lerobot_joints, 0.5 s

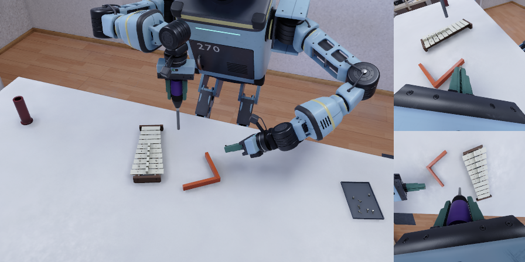R joints 131 18 -84 93 -80 97 -119, 494 -35 268, 4 1 -100, 26 -96 0, 38. L joints 106 57 -102 102 142 -39 70, 482 146 76, 0 -85 -53, -90 24 -38, 2. Torso joints 382. Base. Camera 1372 341 965, -70 -25 -67, -33 94 0
{"right_j1.pos": 131.0, "right_j2.pos": 17.7, "right_j3.pos": -84.4, "right_j4.pos": 92.9, "right_j5.pos": -80.0, "right_j6.pos": 97.2, "right_j7.pos": -118.9, "right_grip.pos": 34, "left_j1.pos": 106.0, "left_j2.pos": 56.8, "left_j3.pos": -102.0, "left_j4.pos": 101.8, "left_j5.pos": 141.9, "left_j6.pos": -39.1, "left_j7.pos": 69.8, "left_grip.pos": 2, "t1.pos": 381.8, "forward.pos": 0.0, "left.pos": 0.0, "turn_left.pos": 0.0}

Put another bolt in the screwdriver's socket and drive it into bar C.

{"right_j1.pos": 131.1, "right_j2.pos": 17.7, "right_j3.pos": -84.3, "right_j4.pos": 92.9, "right_j5.pos": -79.9, "right_j6.pos": 97.4, "right_j7.pos": -118.9, "right_grip.pos": 1, "left_j1.pos": 85.6, "left_j2.pos": 43.1, "left_j3.pos": -81.1, "left_j4.pos": 97.0, "left_j5.pos": 142.9, "left_j6.pos": -34.6, "left_j7.pos": 84.2, "left_grip.pos": 0, "t1.pos": 381.1, "forward.pos": 0.0, "left.pos": 0.0, "turn_left.pos": 0.0}
